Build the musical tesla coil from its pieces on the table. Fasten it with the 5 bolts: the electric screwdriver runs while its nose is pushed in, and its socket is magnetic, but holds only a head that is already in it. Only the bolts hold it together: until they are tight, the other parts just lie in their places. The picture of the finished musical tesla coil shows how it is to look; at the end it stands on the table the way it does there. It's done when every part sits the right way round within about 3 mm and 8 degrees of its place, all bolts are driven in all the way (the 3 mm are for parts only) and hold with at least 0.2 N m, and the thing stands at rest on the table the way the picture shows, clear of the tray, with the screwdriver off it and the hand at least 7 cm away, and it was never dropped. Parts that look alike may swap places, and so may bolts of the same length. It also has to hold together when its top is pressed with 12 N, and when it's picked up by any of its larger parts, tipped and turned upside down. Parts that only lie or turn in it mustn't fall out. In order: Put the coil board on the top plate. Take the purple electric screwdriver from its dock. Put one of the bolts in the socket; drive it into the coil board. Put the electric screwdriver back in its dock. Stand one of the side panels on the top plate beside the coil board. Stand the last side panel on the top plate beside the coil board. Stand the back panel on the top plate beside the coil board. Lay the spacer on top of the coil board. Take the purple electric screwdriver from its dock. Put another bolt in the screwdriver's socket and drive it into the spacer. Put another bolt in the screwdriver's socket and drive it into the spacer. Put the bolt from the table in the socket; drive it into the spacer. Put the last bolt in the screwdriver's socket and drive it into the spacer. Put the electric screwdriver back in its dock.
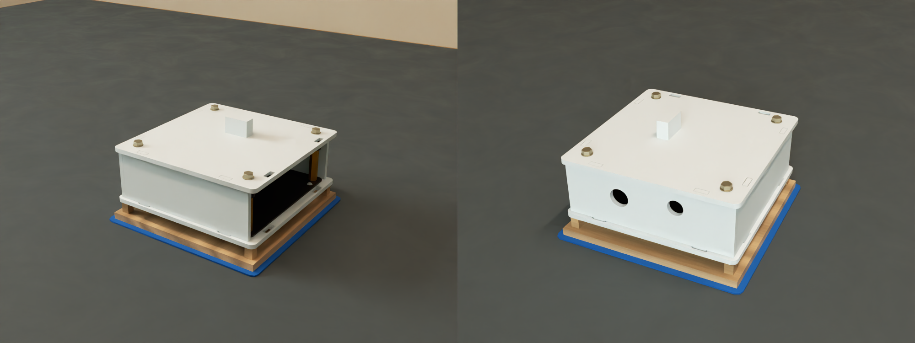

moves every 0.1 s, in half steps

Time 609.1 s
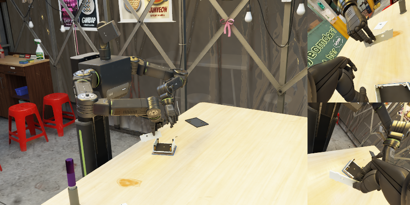C518 R496661632495600502521499598000t512531605i519542605m505544605r491535550l482534545e424608600 L516664659500600500473500596030t513490591i513431592m505463562r492466555l482467550e539620755

B506467500
B505473500
B504479500
B503485500
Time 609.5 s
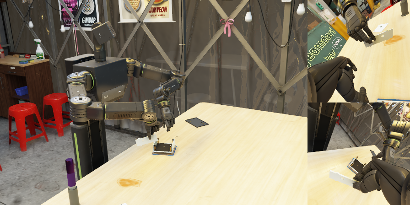C518 R491661622495600502521499598000t512531605i519542605m505544605r491535550l482534545e419608589 L512664649500600500473500596030t513490591i513431592m505463562r492466555l482467550e534620743

B502492500
hold
hold
hold
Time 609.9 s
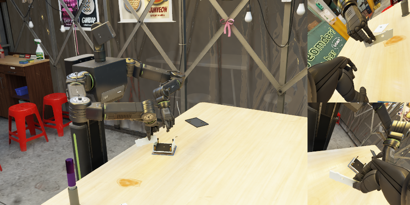C518 R491661621495600502521499598000t512531605i519542605m505544605r491535550l482534545e418608587 L512664648500600500473500596030t513490591i513431592m505463562r492466555l482467550e533620741

hold
hold
hold
hold
hold
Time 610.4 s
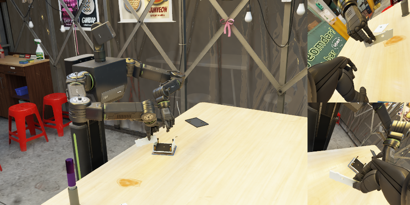C518 R491661621495600502521499598000t512531605i519542605m505544605r491535550l482534545e418608587 L511664648500600500473500596030t513490591i513431592m505463562r492466555l482467550e533620741

hold
hold
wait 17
R500500506 L499488501
R502500511 L499474501
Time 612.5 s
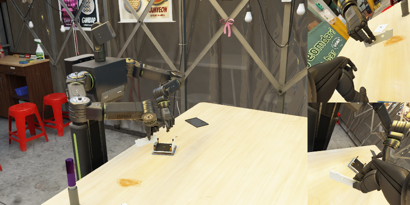C518 R491661621495600502521499598000t512531605i519542605m505544605r491535550l482534545e418608587 L511664648500600500473500596030t513490591i513431592m505463562r492466555l482467550e533620741

R508504526500502503500 L499446499497504500500
R511510539501502504500 L499418499
R518514552500504506500 L499392496496506501500
R522516562501504507500 L500374494496506501500
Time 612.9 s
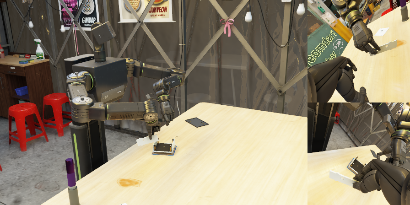C518 R492662625494600502522499598000t512531605i519542605m505544605r491535550l482534545e421609588 L511655647500600498474502597030t513490591i513431592m505463562r492466555l482467550e534615741

R525518570501504507500 L502366493496508501500e510430490
R529520577501506507500 L506364495496510501500e510412496
R531522580501506507500e557514526 L511366500494510503500e505408506
R531522580501506507500 L517366506493510501500
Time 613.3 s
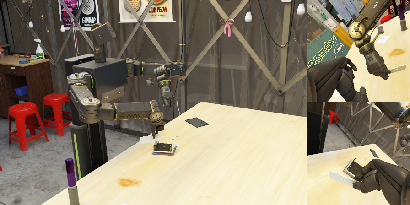C518 R497666637489599503525500597000t512531605i519542605m505544605r491535550l482534545e429612591 L513632646499600496479504598030t513490591i513431592m505463562r492466555l482467550e536602740

R531520580503506509500 L529374517491510503500
R530522582 L546392528490510501500
R530522582501506507500 L564424545491510503500
R530522582501506507500 L573460560493508501500
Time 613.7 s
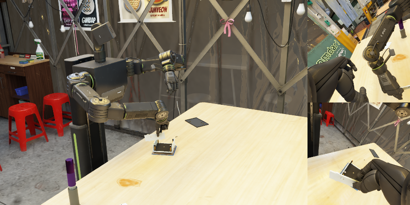C518 R502669649484599504528500596000t512531605i519542605m505544605r491535550l482534545e439613596 L519615649498600491485508598030t513490591i513431592m505463562r492466555l482467550e536595746

R530522582503506509500 L575500572
R531522583503506509500 L572536580e491528593
R530520582e556516551 L562564581499498499500
R530520579503506506500 L551582581501498499500e483544590
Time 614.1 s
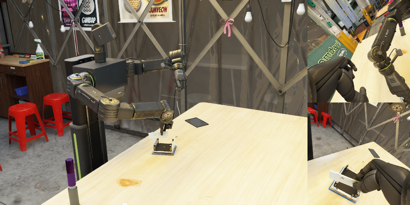C518 R508673662479598506531501595000t512531605i519542605m505544605r491535550l482534545e448616603 L531618661497599489487510599030t513490591i513431592m505463562r492466555l482467550e535598760

R529518577503506506500e550512557 L540590581503498497500
R530522579501506507500 L533600579504498499500e475548578
R531520580501506507500 L530600573506496497500
R530524582501506507500 L526606572
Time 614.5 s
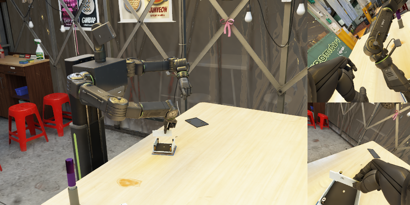C518 R513676675475597507533501594000t512531605i519542605m505544605r491535550l482534545e456618612 L538633673498600490485509598030t513490591i513431592m505463562r492466555l482467550e531605774

R527524573503504506500 L525606570507498499500
R523526563503504506500 L520608571507498499500
R517528547501504504500 L517612571507498499500
R512530533 L515616568
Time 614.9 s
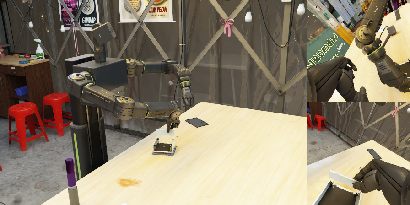C518 R517681685472595509535502593000t512531605i519542605m505544605r491535550l482534545e462621621 L542650684499600494484506599030t513490591i513431592m505463562r492466555l482467550e526609784

R505530520 L512618563504498499500
R500534508 L509618557507498499500
R497534500 L507618554
R496532496 L505618555507498499500e484516515
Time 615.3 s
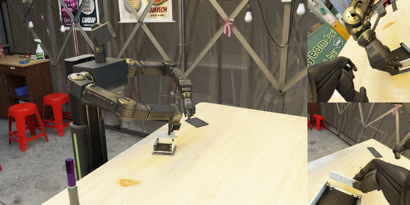C518 R518686688471595509536502593000t512531605i519542605m505544605r491535550l482534545e463624625 L544669694499600496483503599030t513490591i513431592m505463562r492466555l482467550e522613789

R496528493 L504618554
R496524493 L503614550504498499500
R497520494 L502598540
R497516497 L500574530503498497500
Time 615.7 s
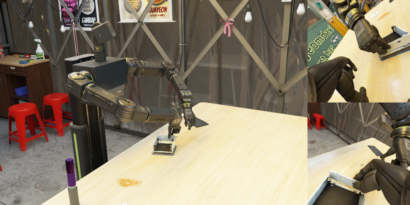C518 R518690687471595509536502593000t512531605i519542605m505544605r491535550l482534545e462626626 L545688702499600499483501598030t513490591i513431592m505463562r492466555l482467550e520616791

L501546518
L498522510
hold
hold
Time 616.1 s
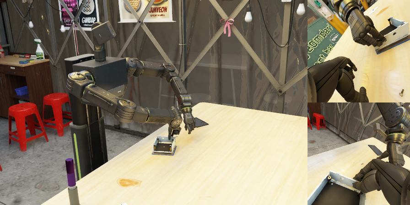C518 R518692687472595509536502593000t512531605i519542605m505544605r491535550l482534545e462627627 L546693704500600500482501598030t513490591i513431592m505463562r492466555l482467550e520618791

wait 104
R496498498
hold
R494500497
R493500496499502501500
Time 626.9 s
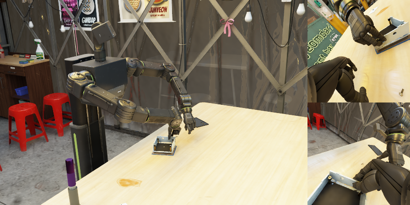C518 R518692687472595509536502593000t512531605i519542605m505544605r491535550l482534545e462627626 L546693705501600500482500598030t513490591i513431592m505463562r492466555l482467550e520618791

R493500496
R493500496
R494500497
hold
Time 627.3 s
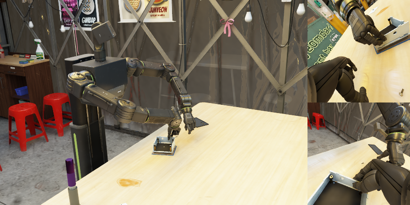C518 R517692686471595509537503593000t512531605i519542605m505544605r491535550l482534545e462627626 L546693705501600500482500598030t513490591i513431592m505463562r492466555l482467550e520618791

hold
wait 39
R496500498500502500500
R496500498501502499500
R496502498
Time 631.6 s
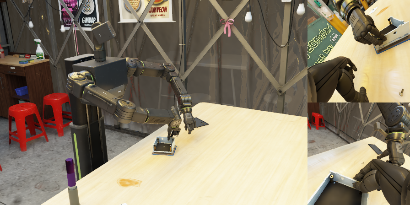C518 R517692686471595509538502593000t512531605i519542605m505544605r491535550l482534545e462627625 L546693705501600500482500598030t513490591i513431592m505463562r492466555l482467550e520618791

R497502500
hold
R500502500
hold
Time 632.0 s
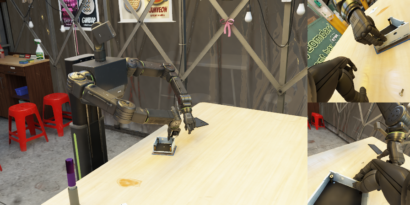C518 R517693686471595510538502593000t512531605i519542605m505544605r491535550l482534545e461627625 L546693705501600500482500598030t513490591i513431592m505463562r492466555l482467550e520618791

R500500500
R500500500
R500498500
hold
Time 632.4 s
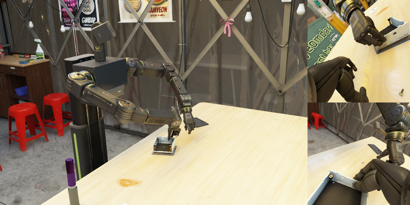C518 R518693686471595510538502593000t512531605i519542605m505544605r491535550l482534545e462628626 L546693705501600500482500598030t513490591i513431592m505463562r492466555l482467550e520618791

R497500500
R494500500
hold
hold
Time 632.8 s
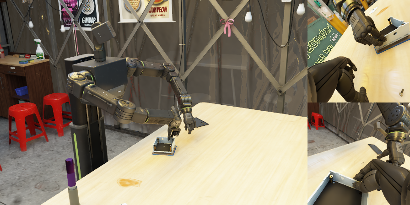C518 R517693686471595510538502593000t512531605i519542605m505544605r491535550l482534545e461628626 L546693705501600500482500598030t513490591i513431592m505463562r492466555l482467550e520618791

hold
hold
R499500499
hold
R499502499
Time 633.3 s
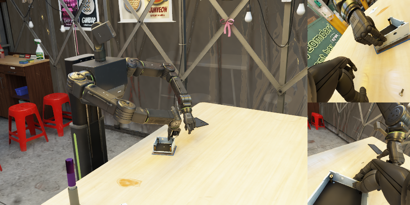C518 R517693686471595510538502593000t512531605i519542605m505544605r491535550l482534545e461628626 L546693705501600500482500598030t513490591i513431592m505463562r492466555l482467550e520618791

R497504500
hold
R497504500
R497498500t500507498
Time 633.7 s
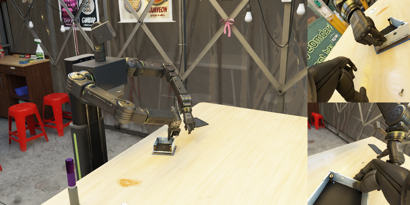C518 R517693686471595510538502593000t512531605i519542605m505544605r491535550l482534545e462628626 L546693705501600500482500598030t513490591i513431592m505463562r492466555l482467550e520618791

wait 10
Rt501507498
hold
hold
hold
hold
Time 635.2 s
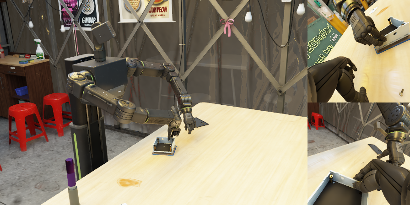C518 R517693686471595510538502593000t512531605i520542605m505544605r491535550l482534545e461628626 L546693705501600500482500598030t513490591i513431592m505463562r492466555l482467550e520618791

hold
hold
hold
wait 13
Ri500499499
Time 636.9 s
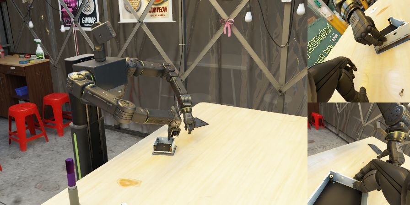C518 R517693686471595510538502593000t512532605i520542606m505544605r491535550l482534545e461628626 L546693705501600500482500598030t513490591i513431592m505463562r492466555l482467550e520618791

hold
hold
hold
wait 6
R499498499
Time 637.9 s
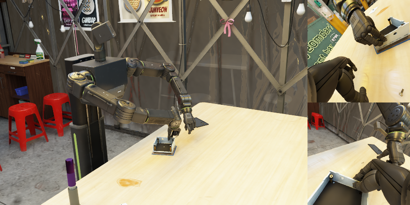C518 R517693686471595510538502593000t512532605i520542605m505544605r491535550l482534545e461628626 L546693705501600500482500598030t513490591i513431592m505463562r492466555l482467550e520618791

R499496499
R499494499
hold
hold
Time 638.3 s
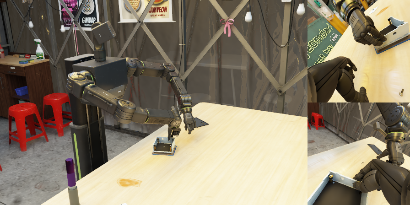C518 R517692686471595510538502593000t512532605i520542605m505545605r491535550l482534545e462627626 L546693705501600500482500598030t513490591i513431592m505463562r492466555l482467550e520618791

hold
hold
hold
hold
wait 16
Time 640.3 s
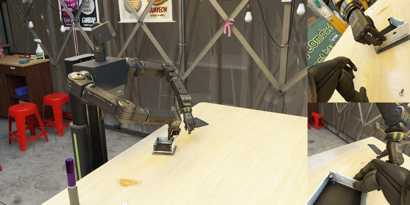C518 R517692686471595510538502593000t512532605i520542605m505545605r491535550l482534545e462627625 L546693705501600500482500598030t513490591i513431592m505463562r492466555l482467550e520618791

hold
hold
hold
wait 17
R494500500500502500500
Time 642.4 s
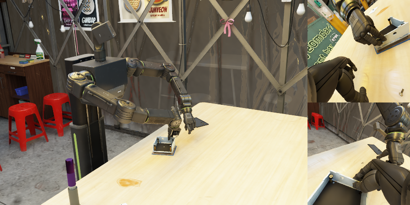C518 R517692686471595510538502593000t512532605i520542606m505545605r491535550l482534545e462627625 L546693705501600500482500598030t513490591i513431592m505463562r492466555l482467550e520618791

hold
R493502498
hold
R496502498
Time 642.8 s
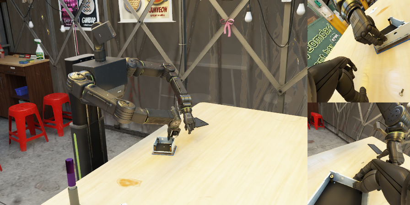C518 R517692686471595510539502592000t512532605i520542606m505545605r491535550l482534545e461627625 L546693705501600500482500598030t513490591i513431592m505463562r492466555l482467550e520618791

hold
R500500500
R500500500
R501500499
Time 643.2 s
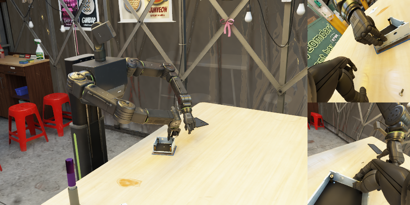C518 R517693686471595510539502592000t512532605i520542606m505545605r491535550l482534545e461627625 L546693705501600500482500598030t513490591i513431592m505463562r492466555l482467550e520618791

Rt501507498
R499502499
hold
R494502500
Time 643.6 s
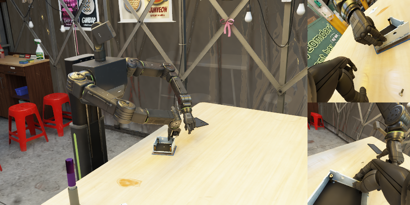C518 R517693686471595510539502592000t512532605i520542606m505545605r491535550l482534545e461628625 L546693705501600500482500598030t513490591i513431592m505463562r492466555l482467550e520618791

R497498500
R499500499
hold
hold
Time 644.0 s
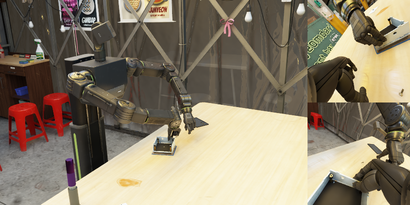C518 R517693686471595510539502592000t512532605i520542606m505545605r491535550l482534545e461628625 L546693705501600500482500598030t513490591i513431592m505463562r492466555l482467550e520618791

hold
hold
hold
hold
hold
hold
hold
hold
hold
hold
hold
hold
Rt500507498
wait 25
R497500500
R496498498500500497500
R496496498
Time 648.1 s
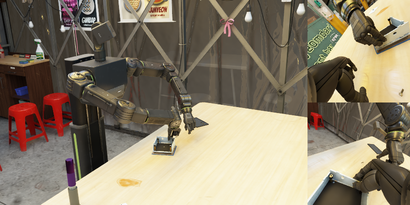C518 R517693686471595510539502592000t512532605i520542606m505545605r491535550l482534545e461628625 L546693705501600500482500598030t513490591i513431592m505463562r492466555l482467550e520618791

R496496498499500496500
hold
hold
R496496501
